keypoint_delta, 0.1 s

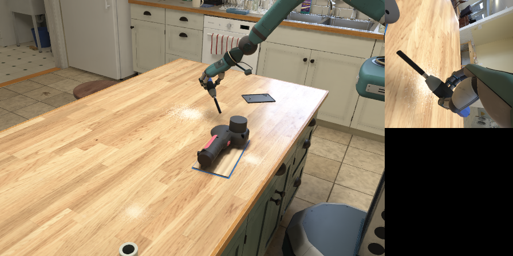R 97 510 1344, -15 88 45, -95 0 -32, 26, tips 16 25 124, 24 66 125, 7 66 125. Base. Camera 653, 2 47 88, 100 -4 0

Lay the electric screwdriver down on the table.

R505514546513514464538514486t502532488i497484495m499486494 B500500500
